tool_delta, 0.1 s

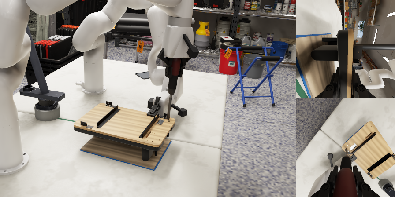R 107 332 1003, -3 100 -7, -89 -5 -45, 34. L 45 526 1025, -38 3 -92, -1 -100 -3, 23. Camera 610, 2 40 91, 100 -5 0

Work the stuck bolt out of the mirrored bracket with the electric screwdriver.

R499497500502500500466 L500499501502500500477
